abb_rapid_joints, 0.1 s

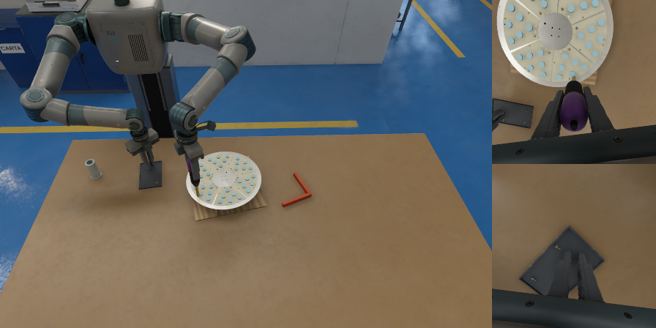R joints 80 6 -103 99 77 -78 51, 500 75 25, 0 0 -100, -69 72 0, 12. L joints 108 37 -120 80 108 -74 -24, 701 303 199, 0 0 -100, 88 48 0, 35. Torso joints 690. Base. Camera 1496 467 1109, -67 2 -74, 3 100 0
T_ROB_R: MoveAbsJ [79.8,6.4,-102.7,98.8,77.3,-78.1,51.2], vmax, fine, tool0;
T_ROB_R: g_MoveTo 12.3;
T_ROB_L: MoveAbsJ [108.1,36.9,-120.0,80.4,107.7,-74.3,-23.9], vmax, fine, tool0;
T_ROB_L: g_MoveTo 35.3;
Set_torso [689.6];
Set_base [0.0,0.0,0.0];

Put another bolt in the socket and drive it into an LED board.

T_ROB_R: MoveAbsJ [80.9,6.1,-104.6,98.7,78.1,-76.3,31.6], vmax, fine, tool0;
T_ROB_L: MoveAbsJ [107.2,37.1,-120.1,80.4,107.3,-73.3,-23.9], vmax, fine, tool0;
T_ROB_L: g_MoveTo 0.0;
Set_torso [693.4];
Set_base [0.0,0.1,0.0];
